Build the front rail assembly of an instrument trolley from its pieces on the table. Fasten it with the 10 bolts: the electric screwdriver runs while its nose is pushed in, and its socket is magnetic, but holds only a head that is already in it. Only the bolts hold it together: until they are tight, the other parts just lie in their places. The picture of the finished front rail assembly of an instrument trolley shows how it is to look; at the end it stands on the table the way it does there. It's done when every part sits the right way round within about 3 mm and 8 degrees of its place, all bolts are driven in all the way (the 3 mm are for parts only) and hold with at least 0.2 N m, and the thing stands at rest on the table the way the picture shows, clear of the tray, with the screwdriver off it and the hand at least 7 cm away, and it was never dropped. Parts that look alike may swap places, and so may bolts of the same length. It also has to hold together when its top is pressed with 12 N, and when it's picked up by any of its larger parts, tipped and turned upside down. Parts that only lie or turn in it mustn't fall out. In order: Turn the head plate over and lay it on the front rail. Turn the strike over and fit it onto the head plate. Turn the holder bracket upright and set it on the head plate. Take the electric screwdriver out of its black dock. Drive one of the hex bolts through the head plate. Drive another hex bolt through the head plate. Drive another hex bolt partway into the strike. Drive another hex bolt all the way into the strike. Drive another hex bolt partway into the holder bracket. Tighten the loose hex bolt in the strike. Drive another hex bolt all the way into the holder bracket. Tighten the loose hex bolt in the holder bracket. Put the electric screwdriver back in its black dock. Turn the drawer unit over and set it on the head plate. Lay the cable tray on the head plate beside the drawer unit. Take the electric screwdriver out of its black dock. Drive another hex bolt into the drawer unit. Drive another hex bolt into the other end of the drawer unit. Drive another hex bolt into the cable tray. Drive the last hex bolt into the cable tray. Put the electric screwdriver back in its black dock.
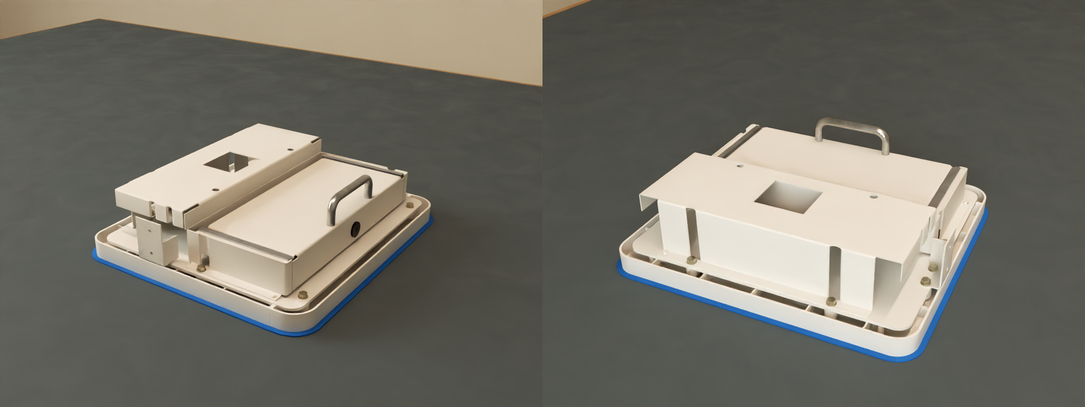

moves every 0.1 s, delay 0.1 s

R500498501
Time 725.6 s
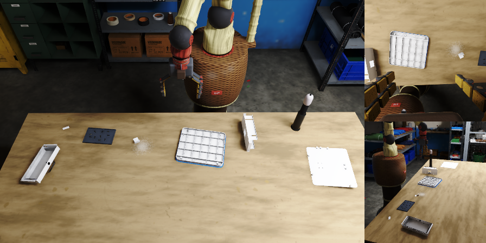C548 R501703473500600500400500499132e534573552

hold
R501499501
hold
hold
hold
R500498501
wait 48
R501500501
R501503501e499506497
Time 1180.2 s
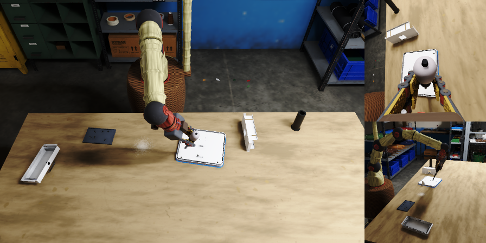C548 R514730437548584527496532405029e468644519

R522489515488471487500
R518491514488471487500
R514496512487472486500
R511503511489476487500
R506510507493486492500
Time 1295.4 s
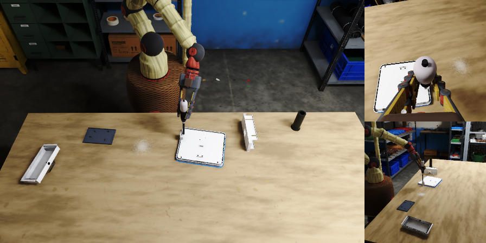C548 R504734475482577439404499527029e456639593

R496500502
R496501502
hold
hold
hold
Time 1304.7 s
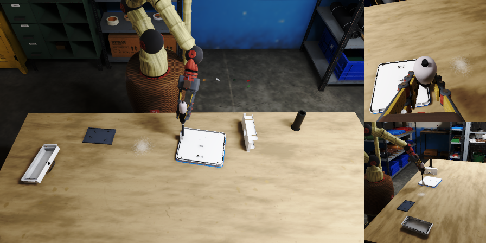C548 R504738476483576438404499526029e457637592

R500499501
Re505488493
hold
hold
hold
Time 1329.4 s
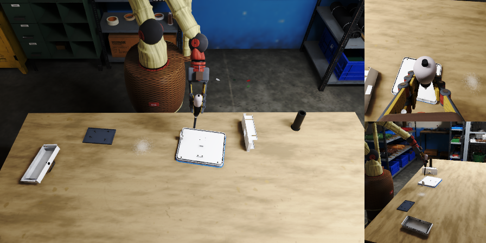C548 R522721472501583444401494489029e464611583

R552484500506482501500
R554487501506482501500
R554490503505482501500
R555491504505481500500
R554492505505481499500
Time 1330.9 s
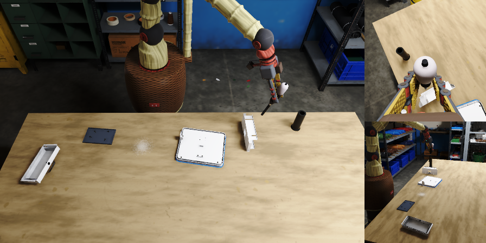C548 R609710482540590485460503409029e501613555

R547491513499480493500
R546489513498481492500
R545489513498481492500
R544488513498481491500
R542488513498482491500
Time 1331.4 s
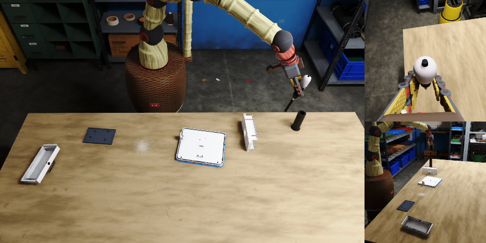C548 R634706489553585500495504400029e513621549

R539491512497483491500
R534495511497485491500
R521506508498491494500
R508513503
R500510501499499498500
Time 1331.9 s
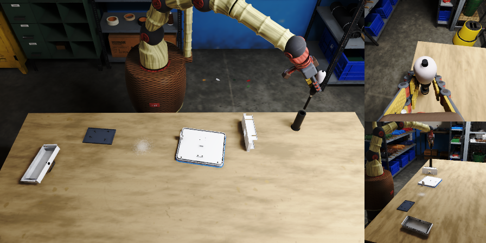C548 R651707493561578511519499402029e523630545

R498502501
hold
hold
hold
R499498501
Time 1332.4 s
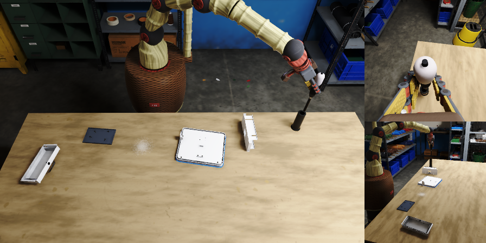C548 R651709493562578511519498402029e523631545

hold
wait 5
R499498502
R498504504
R497513506501500500500
R498521505
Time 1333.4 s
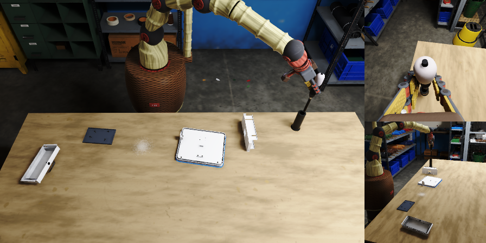C548 R651710494562578511519498402029e523631545

R499526502
R498529502
R498530502
R497529502
R498528502
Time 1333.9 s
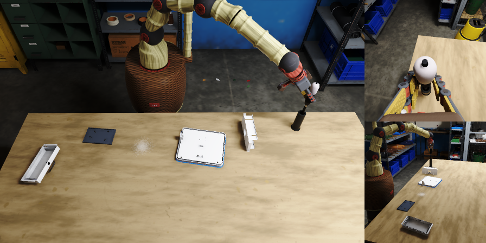C548 R651726495562578512520500402029e525637544

R498523501
R498517501
R498506501
hold
hold
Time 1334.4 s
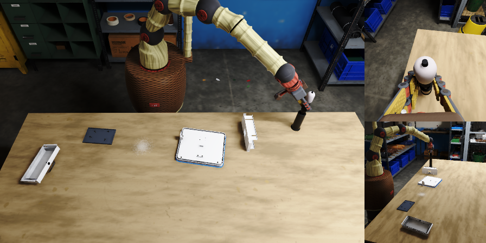C548 R651738495562578512520500402029e527642542

hold
hold
R499499501
R498501500
R498502500
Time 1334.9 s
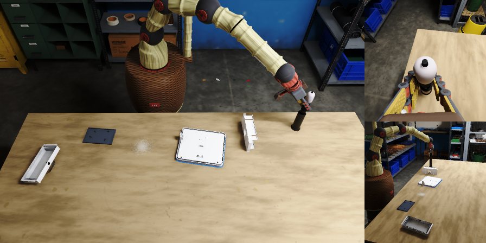C548 R651738495562578512520499402029e527642542

R498502501
R499502501
R499502501
R499502501
R498503502
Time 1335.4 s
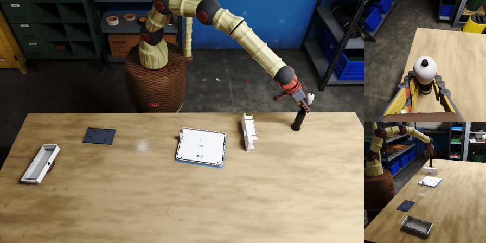C548 R651740495562578512520499402029e528643542

R499504502
R499496501
R500495501
hold
hold
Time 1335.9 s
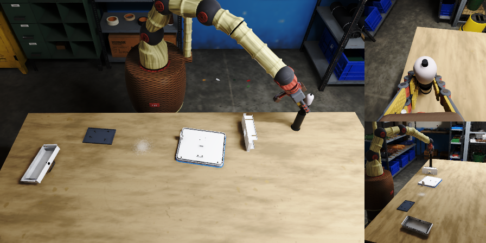C548 R650741495561578512520500402029e528644542

hold
R499497501500500499519
hold
hold
hold
hold
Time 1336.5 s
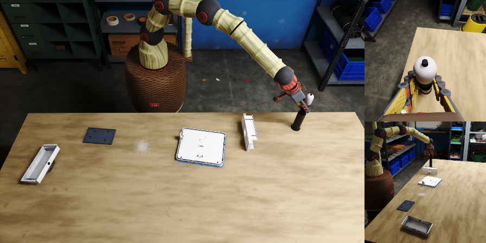C548 R651741495562578512520499402032e528644542

hold
hold
hold
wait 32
R499497501500500500503
R494491501
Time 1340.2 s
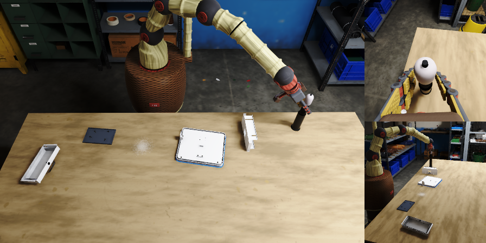C548 R651741495562578512520500402049e528644542

R487483499500500500507
R478475498500501500500
R473471496501502501512
R464478496505507502500
R455490495510513503516
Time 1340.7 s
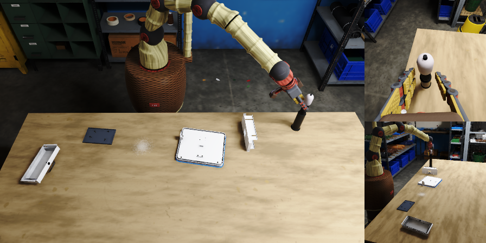C548 R643732493562578511518500402049e521636543

R449499493514518504500
R447501493515520505504
R445503493515520506500
R444504494515520506503
R444504494515521505500
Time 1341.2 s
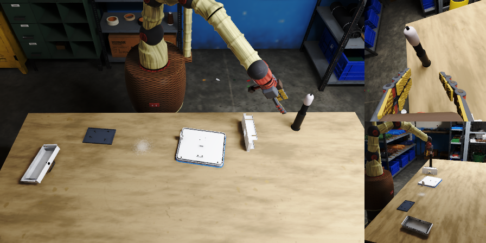C548 R617731489560579510486523404069e507625545

R445504494514521505504
R446503494514521505500
R445504494514522505504
R445505494514522505500
R446505494514521505503
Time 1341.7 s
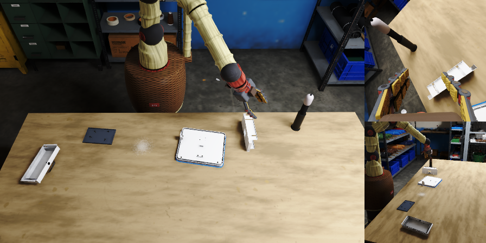C548 R588733485557582508449543426082e493618547

R447504494514521505500
R446503494514522505504
R444502495514522505500
R444501496513522505504
R444503495513522505500
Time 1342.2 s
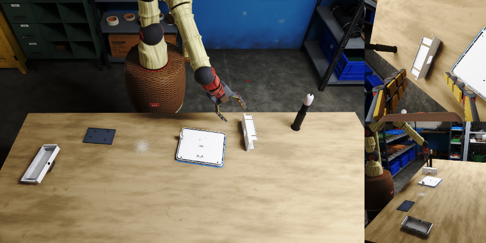C548 R560736481554584507423553464090e482613549

R445505493513523505503
R446506492513523505500
R447504492512522504503
R446504493512522504500
R445504493512523504500
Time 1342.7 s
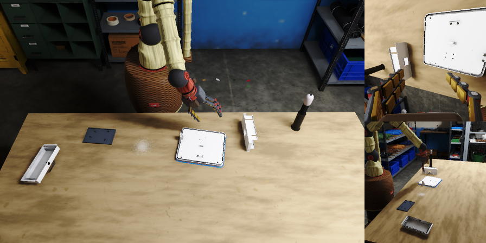C548 R531739477550586505414550511102e472609548

R446504494512523504503
R447504494512523504505
R446505494512523505500
R445505492511523505500
R444504493511523504500
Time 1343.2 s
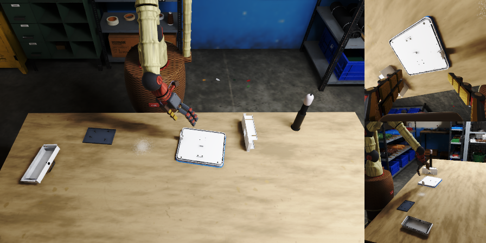C548 R503742473547588503426537556106e463608546

R444504494511524503500
R444504494511524504500
R444505493511523504506
R445505492511523504500
R445505493510524504500
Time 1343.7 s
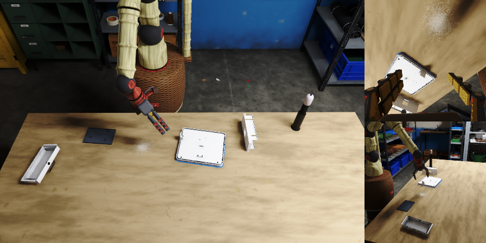C548 R473744468543590502456519588106e453609541

R445504493510524504500
R445503494510524503506
R445504493509524503500
R445505493509524503497
R445506494509524503500
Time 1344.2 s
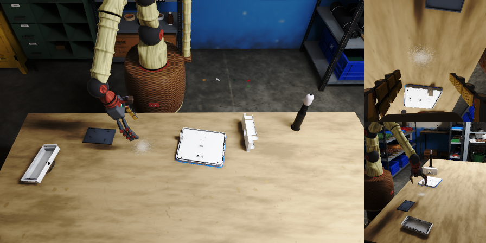C548 R444747464539592501499500600112e441611536

R444505494509524503500
R444504494509524503507
R445504493509525503500
R447504493509525503500
R448504492508524503500
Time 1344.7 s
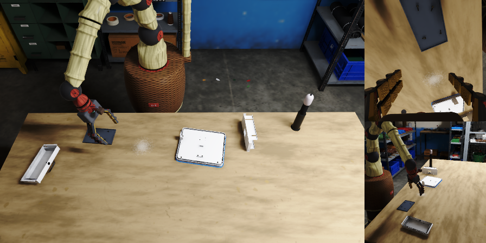C548 R415751460536593500542484589109e427617531

R448504492508524503500
R447503492508525503500
R446503493507525503500
R446503493507525503500
R445503493507525502500
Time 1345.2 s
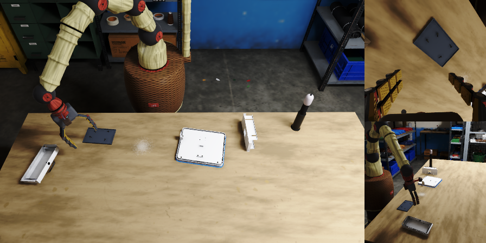C548 R386753456532595499577474558109e414625526

R445503493507525502500
R444503493507525502500
R446503494506525502500
R449503495506524502500
R453503495506523502500
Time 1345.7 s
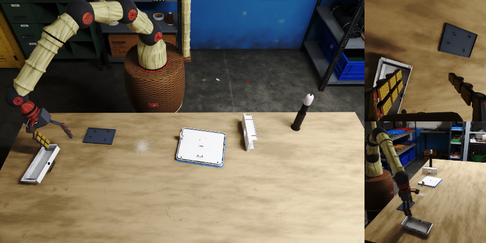C548 R356756452529596498595471513109e399637523

R461503495504519502500
R471502497503513502500
R485500499501507502500
R495498500500503501500
R500497501500501501500
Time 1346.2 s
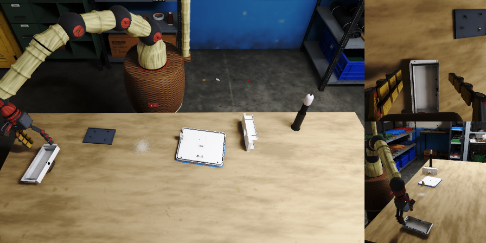C548 R338758450527596497595473483109e389648521

hold
hold
hold
hold
hold
R501498501
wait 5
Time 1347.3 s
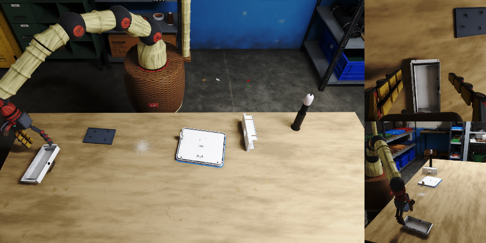C548 R337757450526597497595474482109e389648521

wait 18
R502502501500500500496
R504511500
R506518499500500501494
R507519499500500501504
R506515500
R506513501
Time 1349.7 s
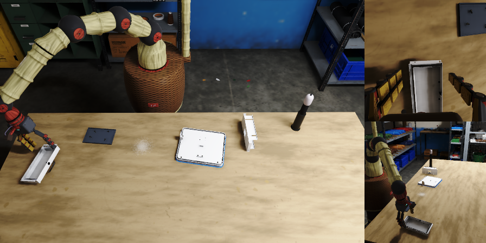C548 R339764449525597497595475482107e389651519

R505509501
R503504501
hold
hold
hold
hold
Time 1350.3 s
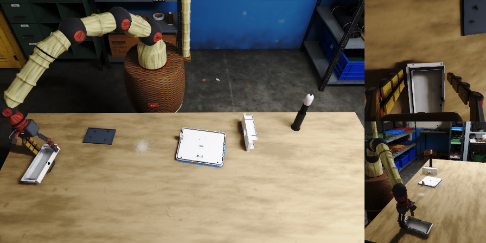C548 R340769449525597497595475482103e389652519

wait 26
R501498501500500500460
R501498501500500500460
R501498501500500500460
hold
hold
hold
hold
R501498501500500500460
R501498501500500500460
R500499501500501500490
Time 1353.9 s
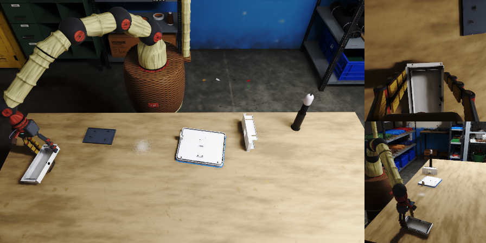C548 R341769449526597497595474482088e389653518

R500499501500501500490
R500499501500500500490
hold
hold
hold
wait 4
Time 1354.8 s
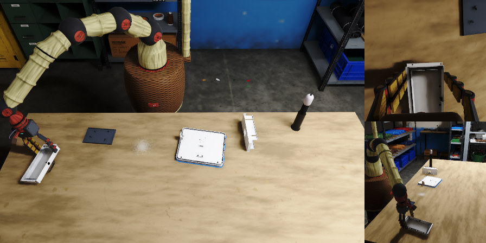C548 R341769449526597497595474482087e389653518

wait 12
R501496501499501501507
R501488501496501503500
R501478500494501505500
R501465498492500509500
R501461496491501511500
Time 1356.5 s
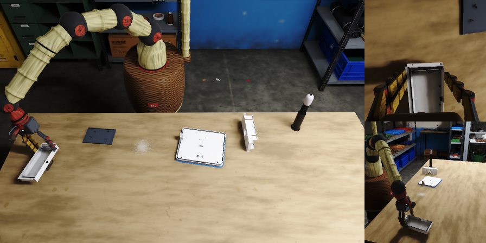C548 R340764449521598492596478482088e391647521

R500461493491501511500
R499464491492501510500
R499465490492502509500
R499465489491502508500
R499465488491501507500
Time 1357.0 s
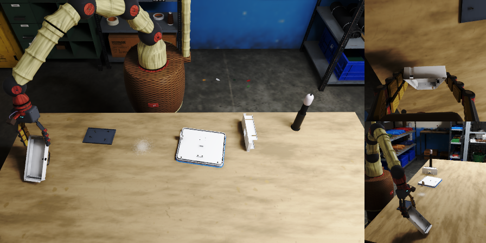C548 R340746444501597476598495482088e402629528

R499466487494500506500
R500466485497499505500
R505470487502496504500
R515479495511490505500
R523488502517484507500
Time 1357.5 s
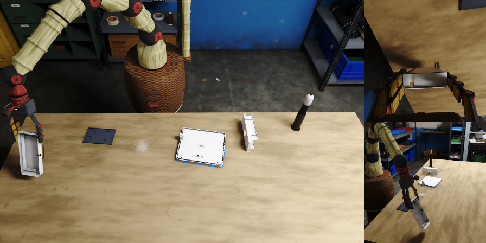C548 R341730437493596473599504486088e409622531

R526494506520482507500
R527497508521482506500
R527499509521481504500
R527499510521481502500
R527499511522482501500
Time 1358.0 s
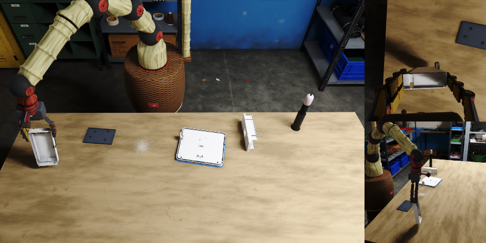C548 R355729440485598510596512527088e418624519

R525500510522483500500
R522504506520486500500
R518510502517490501500
R513514497512495502500
R509513492508498503500
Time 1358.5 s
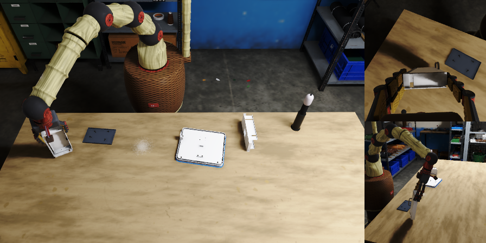C548 R365732442478591536587502548088e422632509

R510507487506500503500
R512502483505500503500
R513502481505500503500
R513504480505500503500
R513505479505500503500
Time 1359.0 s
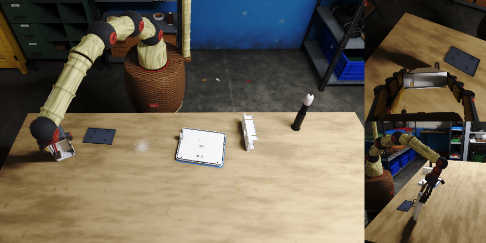C548 R370737433474585546587501549088e424645498

R513507479504500503500
R513510479503499502500
R513512479500499501500
R514515479496500499500
R514518480491500496500
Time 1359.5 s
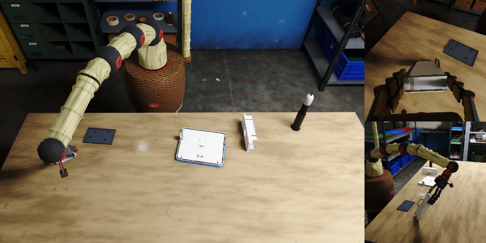C548 R377742421471581551587501549088e428664487

R514521481487500493500
R512523483484500491500
R511527486482500490500
R509531488481500489500
R507535489480500489500
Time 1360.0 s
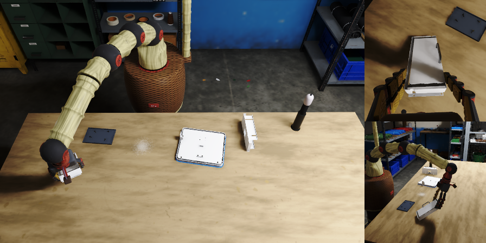C548 R384754410483594528587501549088e427663488

R505534491480501489500
R503529495483501491500
R502518498488500494500
R501508500494500497500
hold
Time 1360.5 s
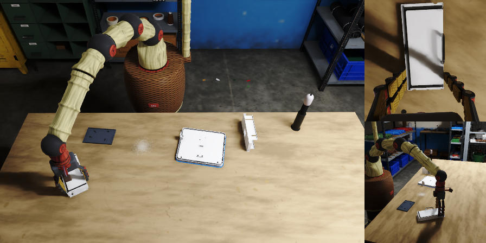C548 R386769405498600502587501549088e423656495

hold
R501497501499500500500
hold
hold
R501499501
R501501501
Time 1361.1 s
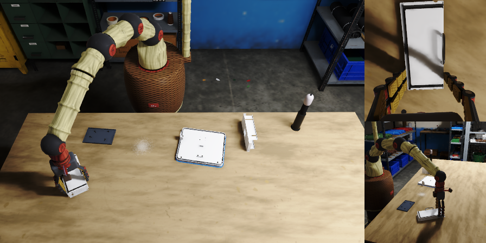C548 R386770405499600501587501549088e422656495

R501502501
R502503501
R501497501
hold
hold
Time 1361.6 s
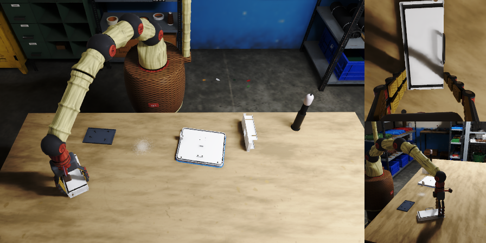C548 R386770405499600501587501549088e422656495

hold
hold
hold
R502498501500500500514
hold
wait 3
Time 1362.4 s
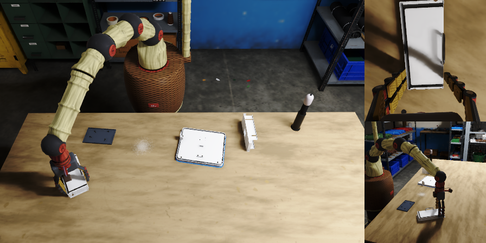C548 R386770405499600501587501549094e422656495

hold
hold
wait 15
R501497502
R501489501
R500479501500500500504
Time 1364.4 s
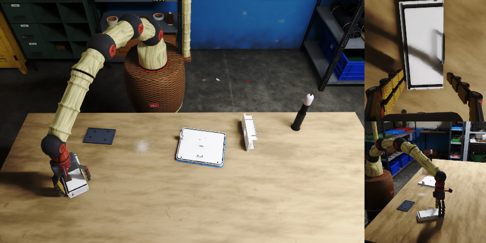C548 R386770405499600501587501549102e422656495

R500471501499496500500
R500470503500491500503
R500477503500481500500
R500486502500472500500
R500493503500468500500
